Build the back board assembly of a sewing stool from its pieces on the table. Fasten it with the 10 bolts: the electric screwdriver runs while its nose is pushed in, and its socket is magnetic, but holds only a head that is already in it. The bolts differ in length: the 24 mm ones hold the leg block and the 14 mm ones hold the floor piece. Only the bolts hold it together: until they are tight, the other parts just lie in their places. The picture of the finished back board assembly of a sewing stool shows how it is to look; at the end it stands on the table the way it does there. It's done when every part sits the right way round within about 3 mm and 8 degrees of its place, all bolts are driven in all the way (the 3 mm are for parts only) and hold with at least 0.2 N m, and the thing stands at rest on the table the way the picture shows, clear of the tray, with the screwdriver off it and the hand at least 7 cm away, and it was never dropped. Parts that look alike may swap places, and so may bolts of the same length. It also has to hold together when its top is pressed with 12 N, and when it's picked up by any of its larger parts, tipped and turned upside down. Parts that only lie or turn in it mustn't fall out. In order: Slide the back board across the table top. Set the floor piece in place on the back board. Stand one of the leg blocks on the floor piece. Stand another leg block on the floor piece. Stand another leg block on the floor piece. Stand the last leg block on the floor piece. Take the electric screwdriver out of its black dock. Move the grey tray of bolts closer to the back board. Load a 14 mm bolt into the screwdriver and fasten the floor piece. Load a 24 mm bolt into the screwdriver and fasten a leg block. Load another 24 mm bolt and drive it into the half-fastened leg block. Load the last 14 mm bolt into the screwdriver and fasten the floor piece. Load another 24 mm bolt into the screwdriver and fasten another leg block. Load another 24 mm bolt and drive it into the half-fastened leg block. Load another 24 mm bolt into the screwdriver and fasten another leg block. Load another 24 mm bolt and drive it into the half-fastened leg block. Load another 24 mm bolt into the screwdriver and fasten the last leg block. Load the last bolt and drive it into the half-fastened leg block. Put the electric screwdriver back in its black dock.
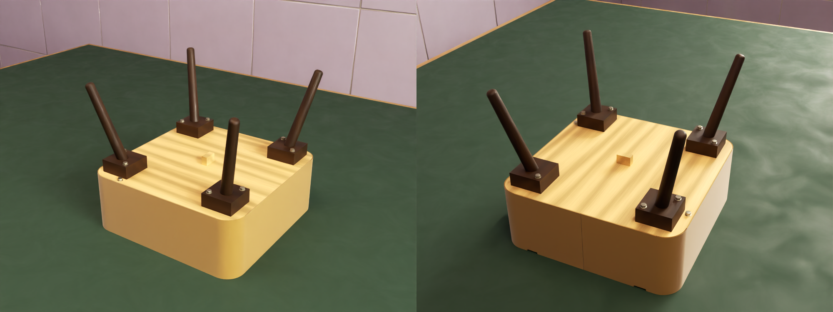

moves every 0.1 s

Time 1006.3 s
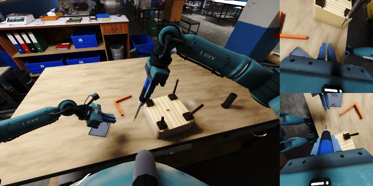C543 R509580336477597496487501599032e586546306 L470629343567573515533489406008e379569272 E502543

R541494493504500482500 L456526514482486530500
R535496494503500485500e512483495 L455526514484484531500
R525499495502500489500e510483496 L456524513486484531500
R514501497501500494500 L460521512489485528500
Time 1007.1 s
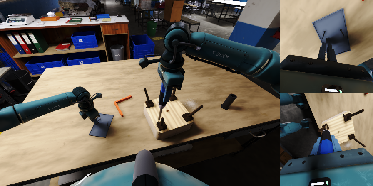C543 R526581333502600502487498599032e592539303 L433651351499600498572499430008e390568288 E502543

L499501500
L500500500500500500500
hold
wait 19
R500500500
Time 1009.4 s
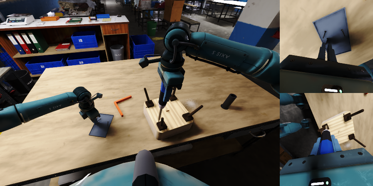C543 R526581333502600502487498599032e592539303 L433651351498600497572499431008e390568288 E502543

R500501500
R501502501
R501503501
R500502500
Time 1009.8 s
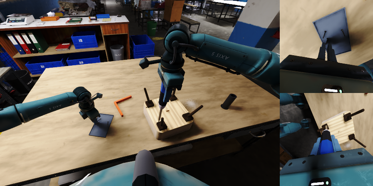C543 R526582333502600502487498599032e592539303 L433651351498600497572499431008e390568288 E502543

R500501499
R500501500
hold
hold
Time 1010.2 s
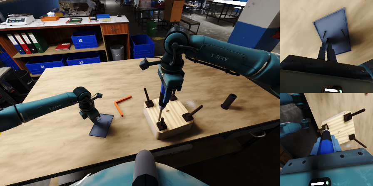C543 R526583333502600502487498599032e592540303 L433651351498600497572499431008e390568288 E502543

hold
hold
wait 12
R500500500
R499502500
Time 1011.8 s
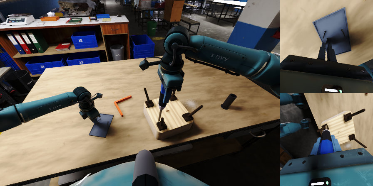C543 R526583333502600502487498599032e592540303 L433651351498600497572499431008e390568288 E502543

R499503500
hold
hold
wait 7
R500500500
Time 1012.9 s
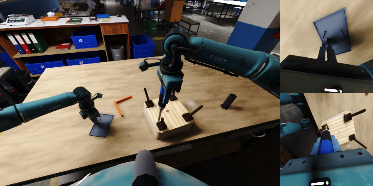C543 R526584333502600502487498599032e592540303 L433651351498600497572499431008e390568288 E502543

R501505500
R501509499
R500510499
R500510500
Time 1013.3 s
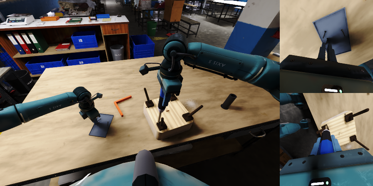C543 R526588333502600502487498599032e593542303 L433651351498600497572499431008e390568288 E502543

R500510500
R500510500
hold
R500506500
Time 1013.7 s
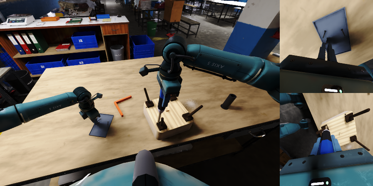C543 R526589334502600502487498599032e593543303 L433651351498600498572499431008e390568289 E502543

hold
hold
R500505500
hold
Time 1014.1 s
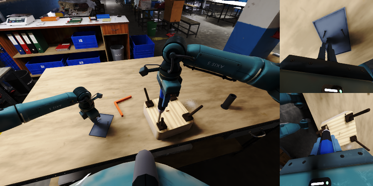C543 R526589334502600502487498599032e593543303 L433651351498600497572499431008e390568288 E502543

hold
hold
R500505500
hold
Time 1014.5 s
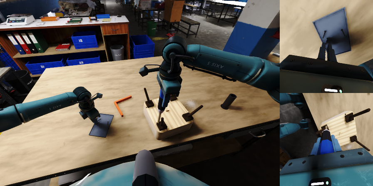C543 R526589334502600502487498599032e593543303 L433651351498600497572499431008e390568288 E502543

hold
R500505500
hold
R500506500
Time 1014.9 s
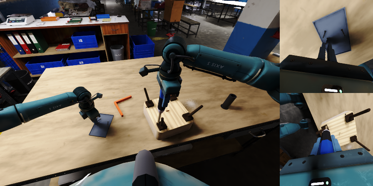C543 R526589334502600502487498599032e593543303 L433651351498600497572499431008e390568288 E502543

hold
hold
hold
hold
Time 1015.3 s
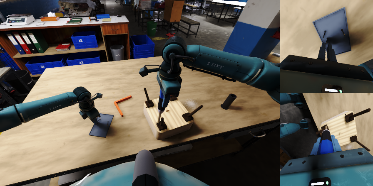C543 R526589334502600502487498599032e593543303 L433651351498600497572499431008e390568288 E502543

hold
hold
hold
hold
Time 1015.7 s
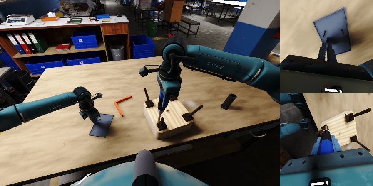C543 R526589334502600502487498599032e593543303 L433651351498600497572499431008e390568288 E502543

hold
R501505499
hold
R500505500
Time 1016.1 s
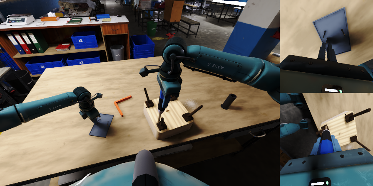C543 R526590334502600503487498599032e593543303 L433651351498600497572499431008e390568288 E502543

R500505500
R500506500
hold
hold
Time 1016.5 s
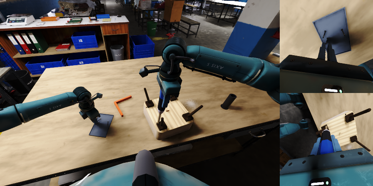C543 R526590334502600502487498599032e593543303 L433651351498600498572499431008e390568289 E502543

R500505500
hold
hold
hold
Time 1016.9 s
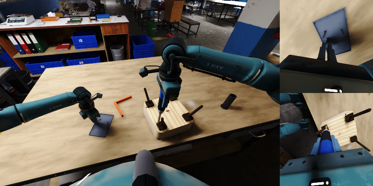C543 R526590334502600502487498599032e593543303 L433651351498600497572499431008e390568288 E502543

R500505500
R500506500
hold
hold
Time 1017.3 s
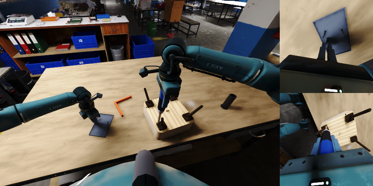C543 R526590334502600502487498599032e593544303 L433651351498600497572499431008e390568289 E502543

hold
hold
hold
hold
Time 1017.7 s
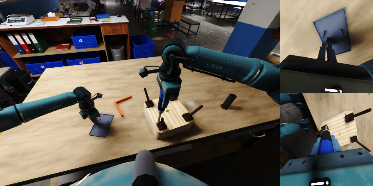C543 R526590334502600502487498599032e593544303 L433651351498600497572499431008e390568288 E502543

hold
hold
R501506500
hold
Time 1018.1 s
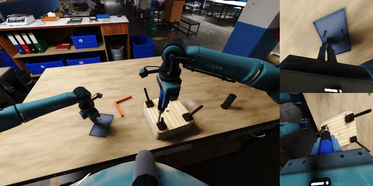C543 R526590334502600502486498599032e593544303 L433651351498600497572499431008e390568289 E502543

hold
R500505500
hold
hold
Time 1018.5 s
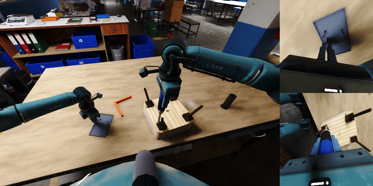C543 R526590334502600502487498599032e593544303 L433651351498600497572499431008e390568288 E502543

R501506500
hold
hold
hold
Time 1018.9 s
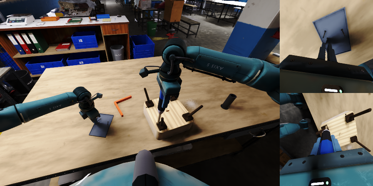C543 R526590334502600502487498599032e593544303 L433651351498600497572499431008e390568289 E502543

hold
hold
Re498519499
hold
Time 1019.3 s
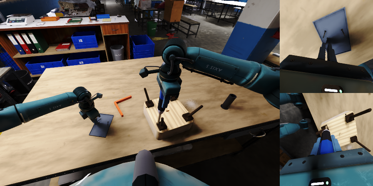C543 R526590334502600502487498599032e592547303 L433651351498600498572499431008e390568289 E502543

hold
hold
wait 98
R500504500500498500500 L501503502500500500503
R500502500500495500500 L505507505500501500500
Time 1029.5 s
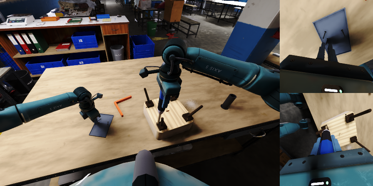C543 R526590334502600502484498599032e592548303 L433652352498600498572499431011e391568289 E502543

R500490500500494500500 L506509506500502500500
R501471500e500476502 L504508503
R501462499500499500500e500468502 L501506500
R500470499e500474501 L500505499
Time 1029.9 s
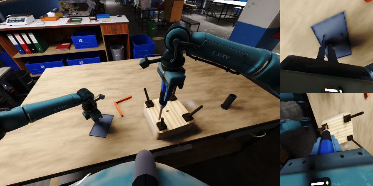C543 R526579333502600502480498598032e592540303 L435655353498600498571499429011e393570290 E502543

R499486499 L500504500e502502501
Re500494500 L500503501
R500498500
hold
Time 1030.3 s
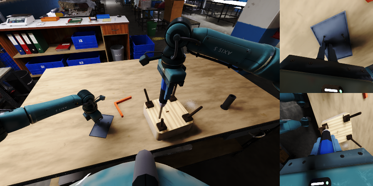C543 R526578333502600502480498598032e592537303 L435657353499600498571499429011e394571290 E502543

hold
L500500500500500501497
L500500500
L501500500500500500500
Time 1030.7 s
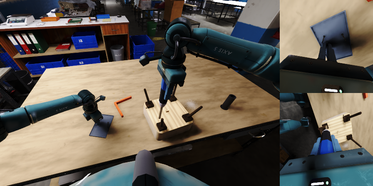C543 R526578333502600502480498598032e592537303 L435657353498600498571500429006e394571290 E502543

L500501500500500500497
hold
hold
hold
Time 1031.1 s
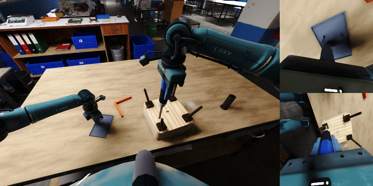C543 R526578333502600502480498598032e592537303 L435656353498600498571500429000e394571290 E502543

L500500500
hold
hold
hold
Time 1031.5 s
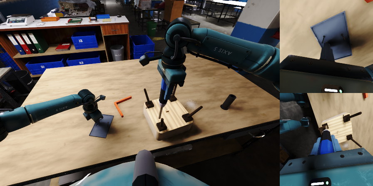C543 R526578333502600502480498598032e592537303 L435656353498600498571500429000e394571290 E502543

hold
hold
hold
hold
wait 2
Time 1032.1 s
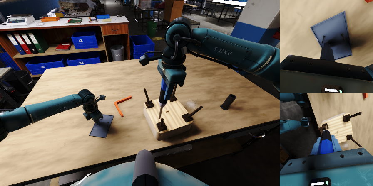C543 R526578333502600502480498598032e592537303 L435656353498600498571500429000e394571290 E502543

hold
hold
hold
hold
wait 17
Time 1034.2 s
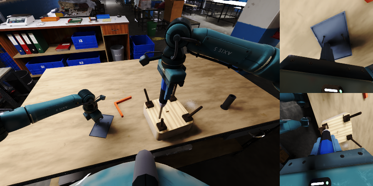C543 R526578333502600502480498598032e592537303 L435656353498600498571500429000e394571290 E502543

hold
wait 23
L500498500
L499495499500500500509
L497492497500499499500
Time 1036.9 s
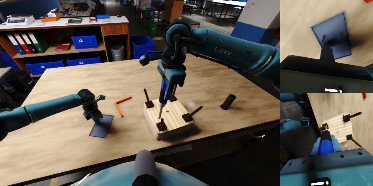C543 R526578333502600502480498598032e592537303 L435655353498600498571500429002e394570290 E502543

L496491496
L497493496500499500500
L498495497500499500500
L499498499500499500500
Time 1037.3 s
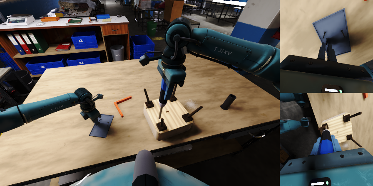C543 R526578333502600502480498598032e592537303 L433652351498600498572500431008e391569288 E502543

hold
hold
hold
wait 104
L502502500500496500500
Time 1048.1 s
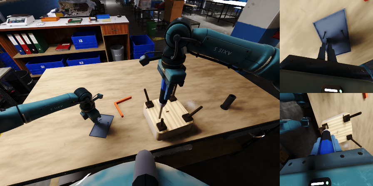C543 R526578333502600502480498598032e592537303 L433652351498600498572500431008e391569289 E502543

L504506501500489500500
L504508501500489500500
L502507501
L500505500500499500500
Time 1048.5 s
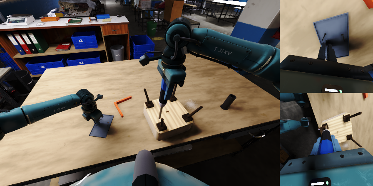C543 R526578333502600502480498598032e592537303 L434655351499600497580499440008e393570289 E502543

L500503500
L500502500
hold
L500501499
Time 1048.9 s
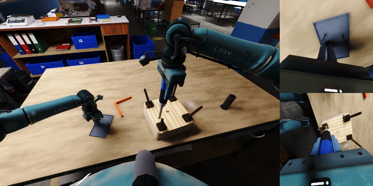C543 R526578333502600502480498598032e592537303 L434656351499600497580499440008e393571289 E502543

hold
hold
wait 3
L500503500
L499506501500500500497
